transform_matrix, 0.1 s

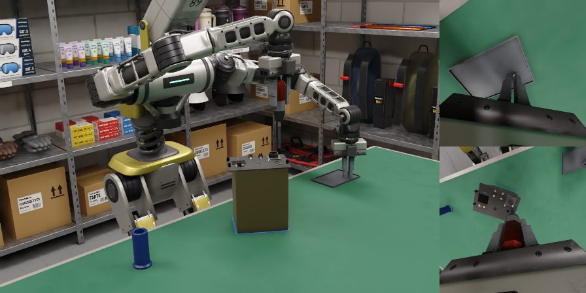R 456 75 1112, 0 0 -100, 9 100 0, 33. L 397 485 776, 0 0 -100, 64 77 0, 7. Base. Camera 1395 -954 1420, -72 62 -30, 66 75 -4
right matrix: -0.996 0.086 -0.002 0.456 0.086 0.996 -0.003 0.075 0.001 -0.003 -1.000 1.112; gripper: 0.033
left matrix: -0.771 0.637 0.002 0.397 0.637 0.771 0.000 0.485 -0.001 0.001 -1.000 0.776; gripper: 0.007
base: 0.000 0.000 0.000

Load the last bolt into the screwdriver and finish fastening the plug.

right matrix: -0.996 0.086 -0.001 0.456 0.086 0.996 -0.002 0.075 0.000 -0.002 -1.000 1.113; gripper: 0.023
left matrix: -0.771 0.636 0.002 0.397 0.636 0.771 0.001 0.485 -0.001 0.002 -1.000 0.774; gripper: 0.009
